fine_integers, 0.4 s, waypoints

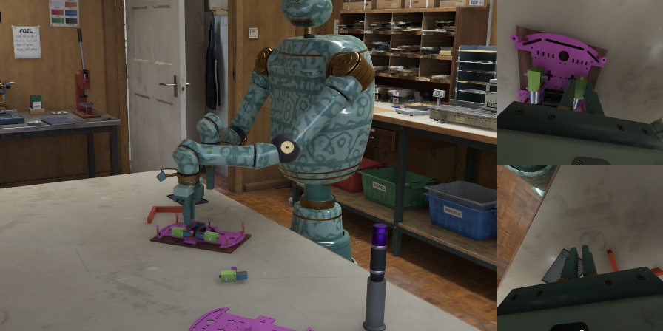R 363 -133 80, 0 -1 -100, 62 79 -1, 10. L 536 78 44, -4 -10 -99, -77 -63 9, 18. Base. Camera 1240 1715 626, -47 -85 -23, -87 49 1
36307,-13316,7973,-10266,-29688,103,972,53605,7754,4430,27441,-13022,85,1826,0,0,0

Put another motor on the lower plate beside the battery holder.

36311,-13285,7978,-10263,-29687,134,986,53485,7654,4159,28469,-13514,55,24,-2,26,1
